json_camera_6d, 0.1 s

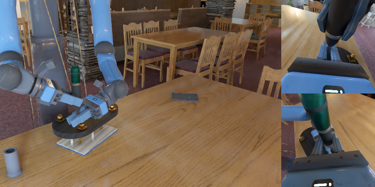R -218 21 869, 76 31 57, 46 37 -81, 30. L -236 96 885, -67 51 -54, -73 -31 62, 14. Base. Camera 573, 3 -92 -38
{"right": {"position": [-0.218, 0.021, 0.869], "rotation": [0.466, -0.874, -0.137, 0.457, 0.370, -0.809], "gripper": 0.030}, "left": {"position": [-0.236, 0.096, 0.885], "rotation": [-0.147, -0.806, -0.573, -0.725, -0.306, 0.617], "gripper": 0.014}, "base": [0.000, 0.000, 0.000]}

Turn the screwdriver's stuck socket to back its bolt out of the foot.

{"right": {"position": [-0.220, 0.019, 0.872], "rotation": [0.451, -0.885, -0.119, 0.466, 0.347, -0.814], "gripper": 0.000}, "left": {"position": [-0.236, 0.095, 0.884], "rotation": [-0.150, -0.805, -0.574, -0.737, -0.296, 0.608], "gripper": 0.000}, "base": [0.000, 0.000, 0.000]}
